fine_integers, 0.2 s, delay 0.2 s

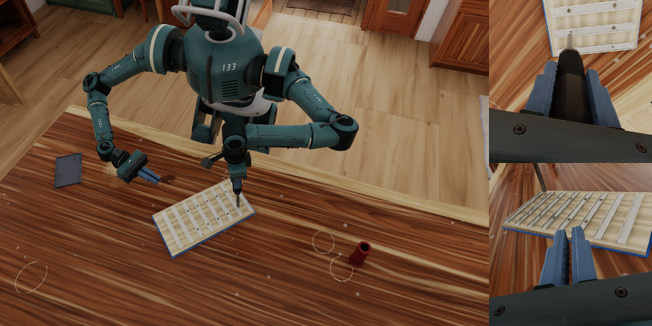R 431 -109 83, 17 97 -18, 99 -17 1, 5. L 412 182 186, 1 0 -100, -86 -50 0, 28. Base. Camera 978 407 1072, -57 -20 -80, -32 95 -1
43116,-10869,8312,-14732,-12517,-12375,526,41169,18203,18562,-27219,15628,-66,2845,0,0,0

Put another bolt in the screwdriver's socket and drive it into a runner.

43091,-10875,8299,-14721,-12540,-12403,763,40999,17866,17823,-27250,15611,-39,0,1,-13,0
